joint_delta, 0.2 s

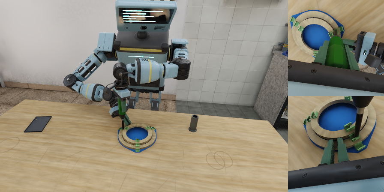R joints 68 43 -76 122 -164 39 40, 456 -33 27, 53 65 -54, 77 -64 -1, 10. L joints 119 2 -89 78 91 -92 22, 507 -52 161, -1 0 -100, -80 -60 0, 33. Torso joints 387. Base. Camera 1271 146 656, -88 -9 -47, -12 99 2

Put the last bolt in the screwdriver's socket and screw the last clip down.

R501499499499502503500501 L509500510500508488499467 B500500500
